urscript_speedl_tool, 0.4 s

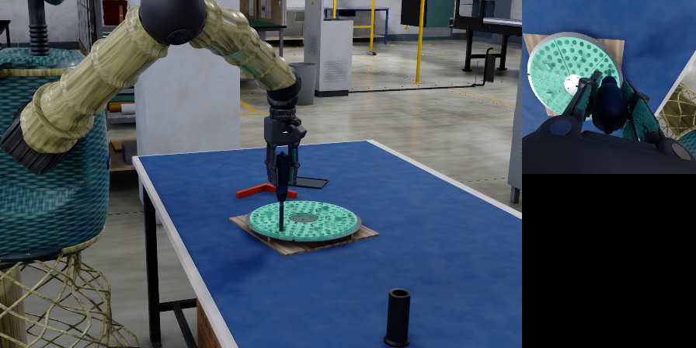R 53 469 1626, 0 100 2, -96 1 -28, 34. Base. Camera 646, 0 27 96, 100 0 0

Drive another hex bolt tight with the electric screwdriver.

speedl(in_tool([-0.001, 0.002, -0.014, 0.00, 0.00, 0.00]), a=5)
rq_move(200)
set_base([0.000, 0.000, 0.000])
